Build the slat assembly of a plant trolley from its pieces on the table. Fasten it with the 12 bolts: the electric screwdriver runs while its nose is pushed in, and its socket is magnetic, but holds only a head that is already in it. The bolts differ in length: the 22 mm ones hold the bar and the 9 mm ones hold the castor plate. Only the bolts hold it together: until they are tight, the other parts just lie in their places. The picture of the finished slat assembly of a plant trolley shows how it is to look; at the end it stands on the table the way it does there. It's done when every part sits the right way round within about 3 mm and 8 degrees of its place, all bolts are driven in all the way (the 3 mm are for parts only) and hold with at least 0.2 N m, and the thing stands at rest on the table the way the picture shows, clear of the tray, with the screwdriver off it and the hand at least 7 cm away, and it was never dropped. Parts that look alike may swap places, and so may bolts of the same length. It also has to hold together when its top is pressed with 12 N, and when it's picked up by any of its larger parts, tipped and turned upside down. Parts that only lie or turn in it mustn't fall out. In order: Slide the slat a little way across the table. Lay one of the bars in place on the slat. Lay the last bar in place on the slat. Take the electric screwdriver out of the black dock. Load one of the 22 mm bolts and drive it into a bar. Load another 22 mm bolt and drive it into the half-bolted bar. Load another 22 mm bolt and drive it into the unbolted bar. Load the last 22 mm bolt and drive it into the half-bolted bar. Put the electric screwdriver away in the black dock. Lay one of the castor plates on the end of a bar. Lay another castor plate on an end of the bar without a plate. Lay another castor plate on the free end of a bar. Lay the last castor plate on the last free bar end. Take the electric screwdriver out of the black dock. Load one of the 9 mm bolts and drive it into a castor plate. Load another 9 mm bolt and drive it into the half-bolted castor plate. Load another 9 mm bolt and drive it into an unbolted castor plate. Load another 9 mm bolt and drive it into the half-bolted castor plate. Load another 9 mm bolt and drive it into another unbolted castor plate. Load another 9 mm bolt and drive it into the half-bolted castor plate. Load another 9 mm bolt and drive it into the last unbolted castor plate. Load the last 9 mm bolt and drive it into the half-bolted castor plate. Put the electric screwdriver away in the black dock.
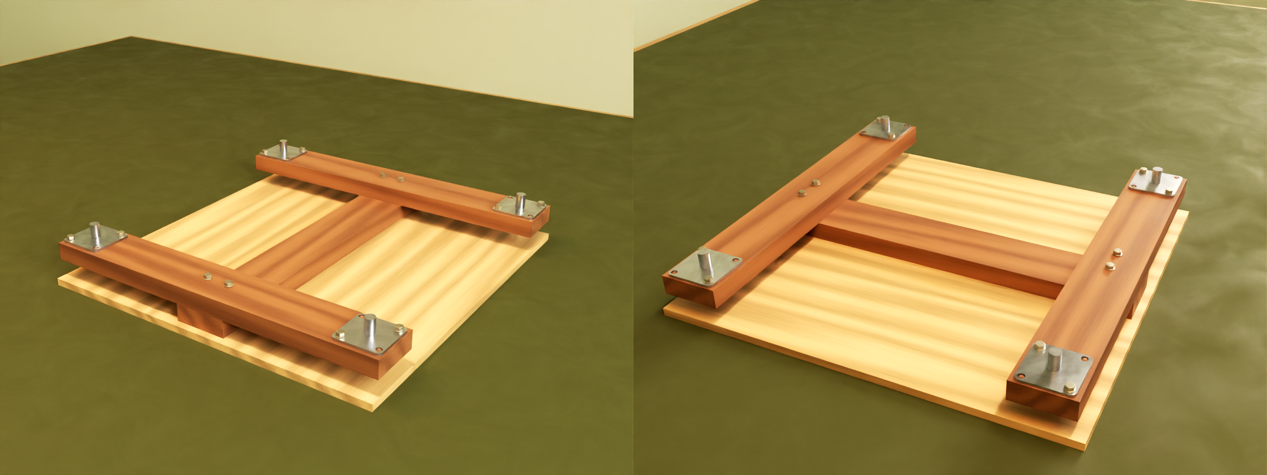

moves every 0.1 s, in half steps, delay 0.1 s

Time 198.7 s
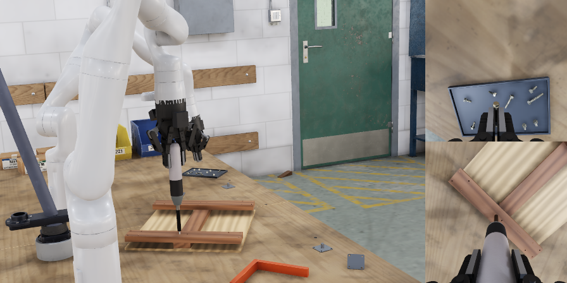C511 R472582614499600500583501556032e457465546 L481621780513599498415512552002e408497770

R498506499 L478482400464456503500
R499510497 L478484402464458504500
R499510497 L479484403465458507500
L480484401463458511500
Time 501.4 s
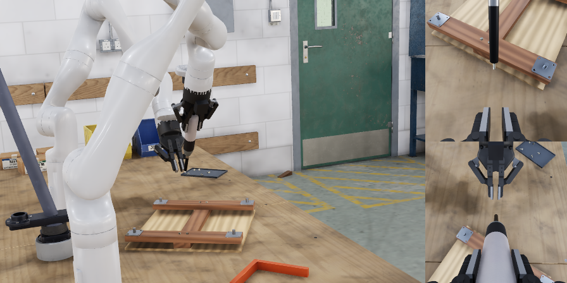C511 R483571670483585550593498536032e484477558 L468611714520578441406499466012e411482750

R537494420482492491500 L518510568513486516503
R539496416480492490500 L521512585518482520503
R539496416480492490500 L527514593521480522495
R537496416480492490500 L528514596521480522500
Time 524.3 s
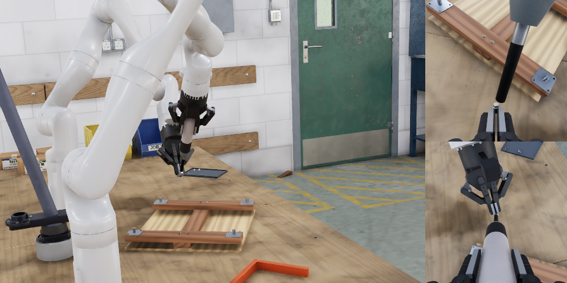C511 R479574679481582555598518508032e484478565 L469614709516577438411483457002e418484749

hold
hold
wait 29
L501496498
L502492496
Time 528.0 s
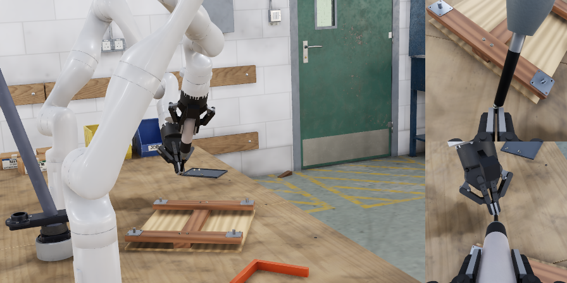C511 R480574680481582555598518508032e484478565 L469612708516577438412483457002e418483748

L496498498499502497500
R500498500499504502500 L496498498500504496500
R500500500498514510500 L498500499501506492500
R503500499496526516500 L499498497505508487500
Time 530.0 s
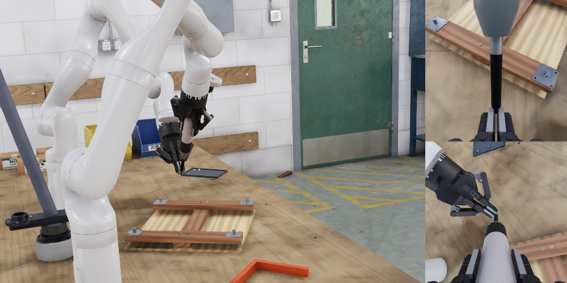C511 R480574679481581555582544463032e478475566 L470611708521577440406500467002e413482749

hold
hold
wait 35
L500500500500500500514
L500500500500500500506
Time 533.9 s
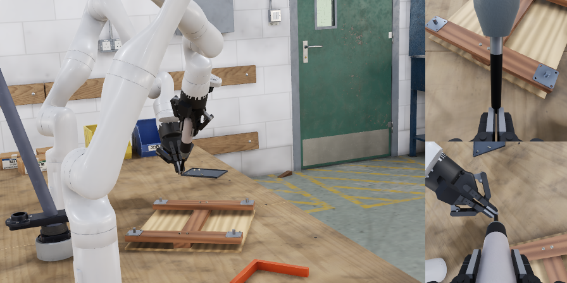C511 R480574679481581555582544463032e478475566 L470611708521577440406500467002e413482749

hold
hold
hold
R503494499
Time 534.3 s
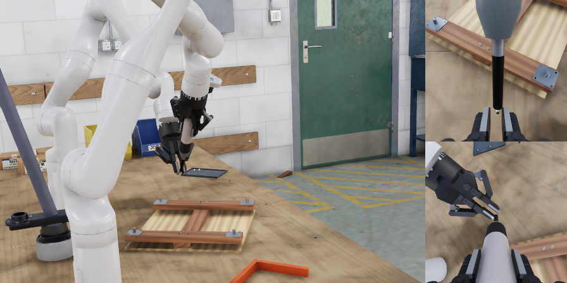C511 R480575679481581555582544462032e478476567 L470611708521577440406500467012e413482749

R502490496
R503484493 L498500504
R505480487 L495496511
R508482475500494496500 L494492519
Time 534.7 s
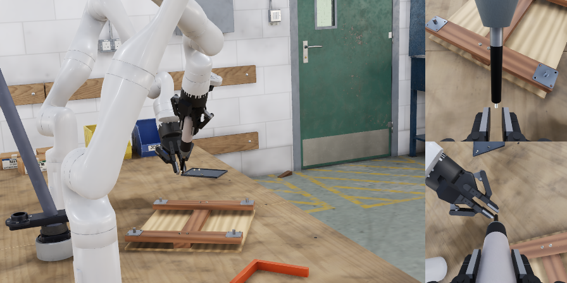C511 R480572678481581555582544463032e477474565 L469611709520577439406499467012e413482750

R516490461496488490500 L492490525
R517496442492480484500 L496494535505502498500
R522498425489472478500 L502502548512504496503
R525498413488466478500 L508508566520508498500
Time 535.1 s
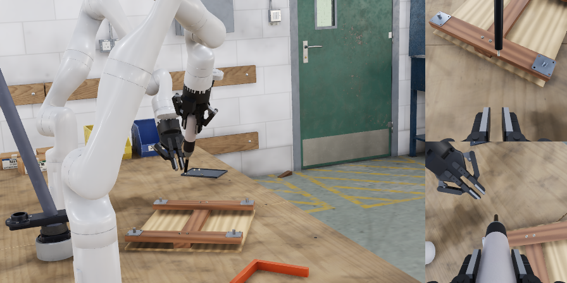C511 R484571666484586548591531473032e474472559 L468610716521579443405502469012e410481749

R527500407486464477500 L513510585527512498500
R527498407483464478500 L512510596531514498497
R529496408483464478500 L510514601533514498500
R529496408484462481500 L510514601532514500500e520498482
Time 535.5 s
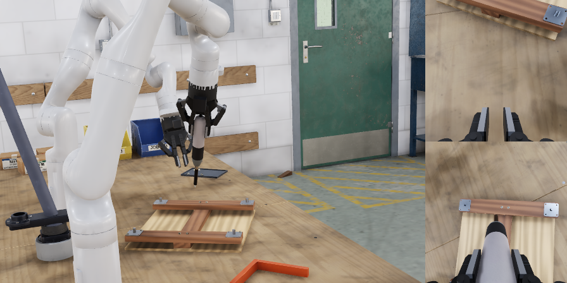C511 R490570646489594534599513496032e469469551 L471613736518589459403510479010e412480747

R529498408483460482500 L512512602534516501500
R529498408483460484500 L514512603534516501500
R528496410482462486500 L514512603532516502500
R529498408480462485500 L514512603532516502500
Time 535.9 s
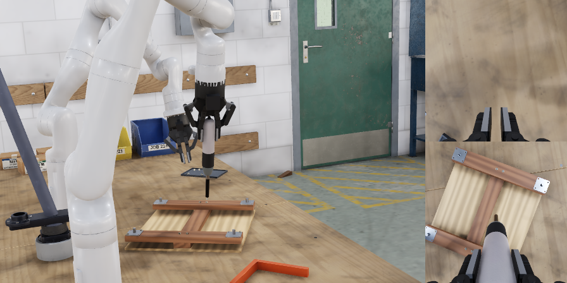C511 R496570627493598519597502525032e465467546 L473615758514597479401513493010e417481745

R528500406479460487500 L514512603533514503500
R527502409480460490500e493498480 L513512600533516505500
R525506417482464492500 L513512600532516507500
R518518440487474495500 L511514600532516507500
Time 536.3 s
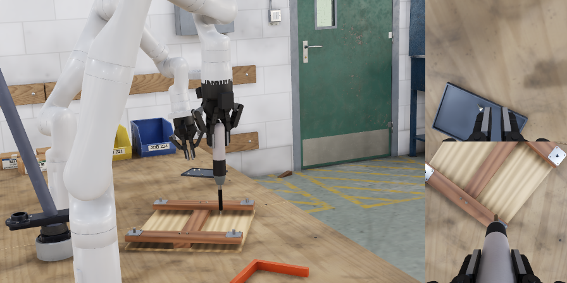C511 R501570608498600504586499551032e463466541 L476618780510600500401510508010e423484745

R508528469493486497500 L511514600534516507500
R502530490 L509526593529514508500
R500526496 L510542575526512506500e553536502
R498518499 L505552550517508505500
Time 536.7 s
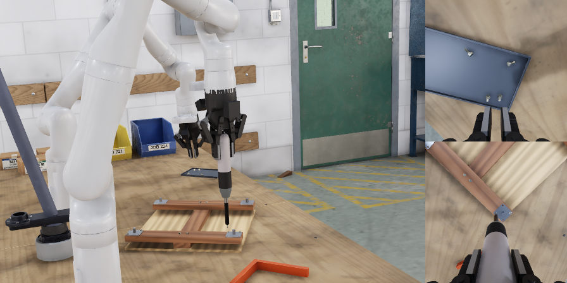C511 R503577604499600501583500556032e464467541 L478624800506598520402502519010e431490747

R497512501 L505550519
L502534505
R500500500
hold
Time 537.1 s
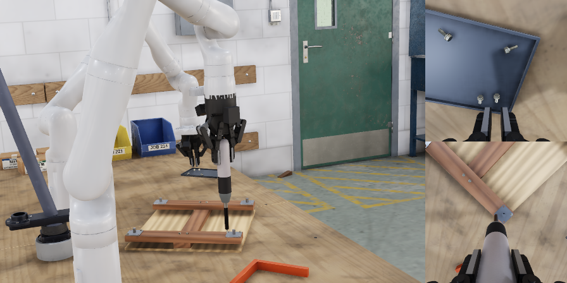C511 R502578604499600501583500556032e465467542 L478631803505597523402500521010e436494748

hold
hold
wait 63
L500502500502498501500
R500502500 L498504499503490499500
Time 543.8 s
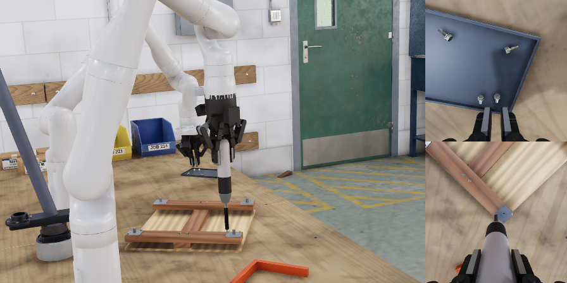C511 R502578604499600501583500556032e465467542 L478631803505597523402500521010e436494748

R500508500 L498508499503484499500
R501508498 L498512499
R501504498 L501512498
R500502500 L500510500
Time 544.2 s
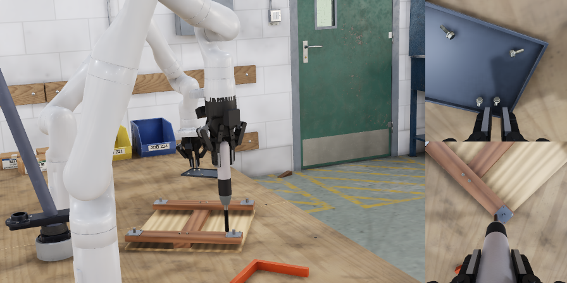C511 R502580604499600501583500556032e466467542 L478632803504597525401501513010e439495746

R500502500 L502508501
R499502502
R502502501 L500502500500500500495
L500502500500500500495
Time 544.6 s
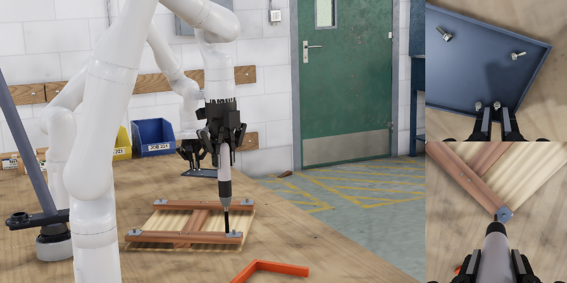C511 R502581604499600501583500556032e466467542 L478634803504597525401500513010e440496746

R500500500 L500502500500500500495
hold
hold
hold
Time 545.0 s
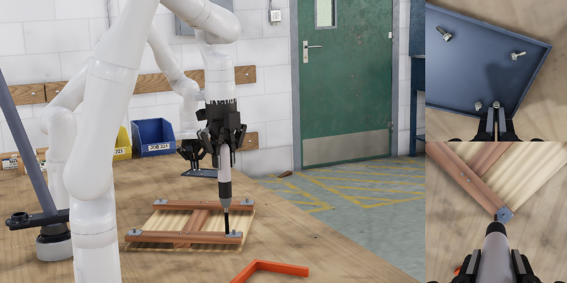C511 R502581604499600501583500556032e467467542 L478634803504597525401500513002e440496746

hold
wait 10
L500498500
R500502500 L499480497
R498504499 L499458493500498500500
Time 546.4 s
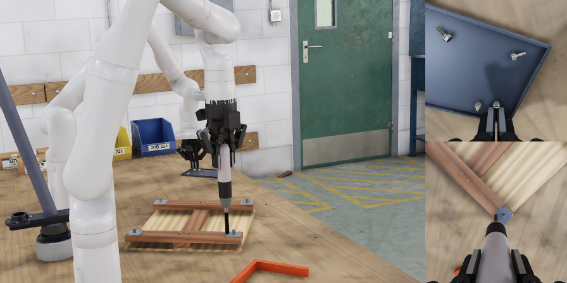C511 R502581604499600501583500556032e467467542 L478634802503597525401500513002e440496746

R498506499 L498442473494494498500
R498506499 L494444446486490497500e465460475
L490458425480486496500
R499506497 L490474409477482497500
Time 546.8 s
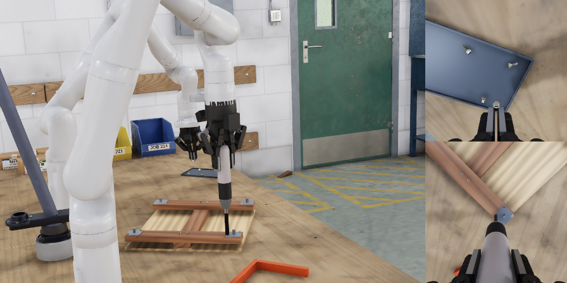C511 R502582604500600501583500556032e467467542 L477621792505598517400504506002e432487741

L487486401475480498500
L488484402475480498500
L488486404475480498500
R498506499 L488488402474480500500
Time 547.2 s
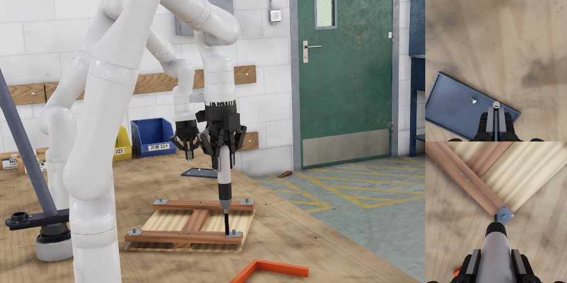C511 R502582604500600501583500556032e467467542 L474618771505600500401505491002e426482737

L486488403474480500500
L487486401473482502500e484486487
L488486402473482502500
L491486401475482503500
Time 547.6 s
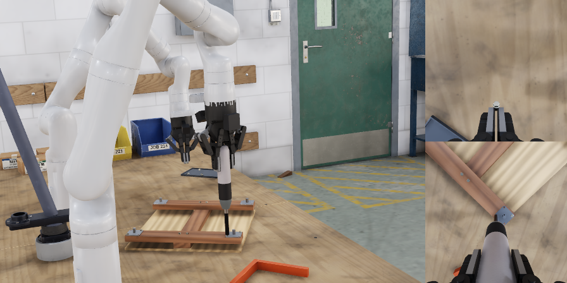C511 R502582604500600501583500556032e467467542 L472614750505598483403501477002e423479734

L488488404474480505500
R499506497 L488486402474482505500
L486486403474482506500
L488486404474482505500
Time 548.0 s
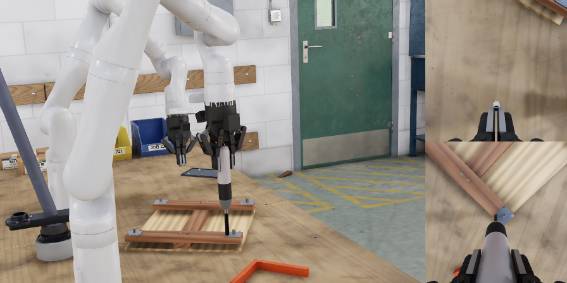C511 R502583604500600501583500556032e467467542 L469611729505594466407492464002e420477732

R500506500 L492494408478484506500
L498502415482488506500
L504512432488494504500
R499506497 L507518457e519508497
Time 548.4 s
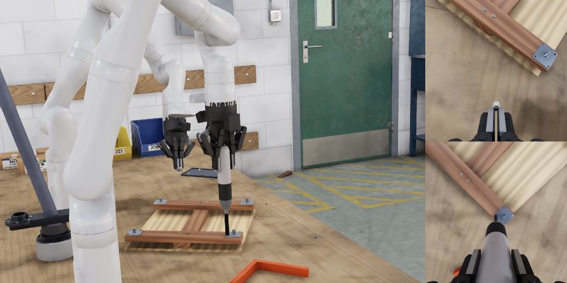C511 R502583604499600501583500556032e467467542 L468611713505589455411483457002e420476731

L506512481
L502504494
R498506499
hold
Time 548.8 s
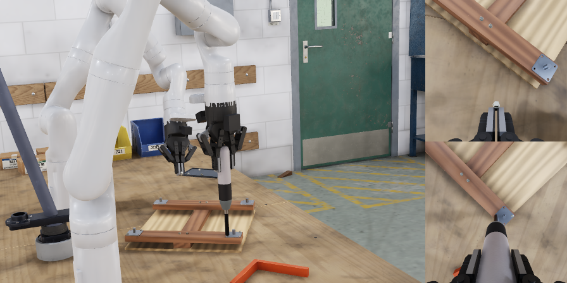C511 R502583604500600501583500556032e467467542 L469613709505589454411483457002e423477731

hold
hold
R499506497 L500500500
hold
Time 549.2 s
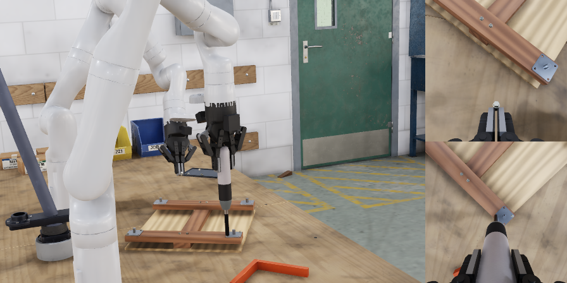C511 R502583604500600501583500556032e467467542 L469613709505589454411483457002e423477731

hold
hold
hold
R500508500
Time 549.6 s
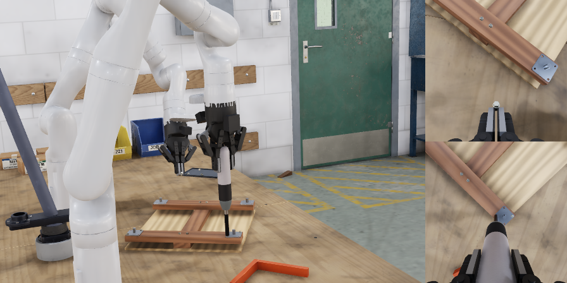C511 R502583604500600501583500556032e467467542 L469613709505589454411483457002e423477731

hold
hold
R499506497
hold
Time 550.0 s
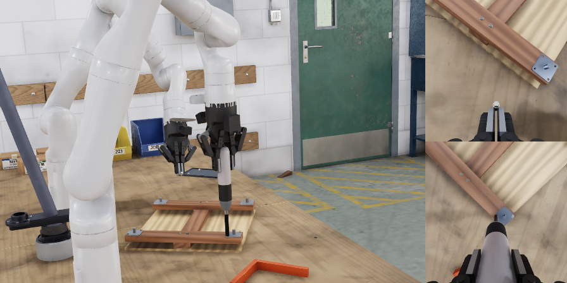C511 R502583604499600501583500556032e467468542 L469613709505589454411483457002e423477731

hold
hold
hold
hold
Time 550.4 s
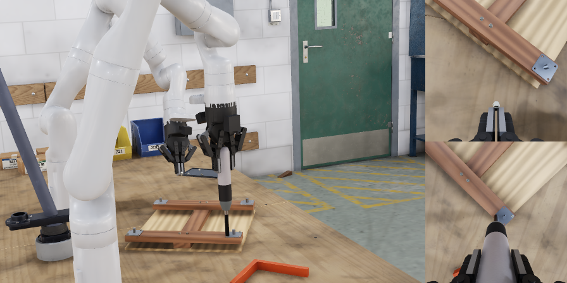C511 R502583604500600501583500556032e467467542 L469613709505589454411483457002e423477731

R499508497
hold
R498506499
R498506499
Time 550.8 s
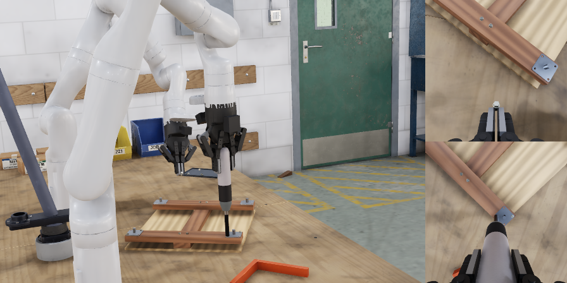C511 R502584604500600501583500556032e467467542 L469613709505589454411483457002e423477731

hold
hold
hold
hold
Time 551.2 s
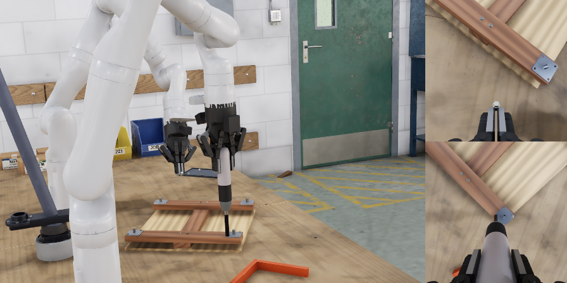C511 R502584604500600501583500556032e467468542 L469613709505589454411483457002e423477731

hold
hold
hold
R498508499
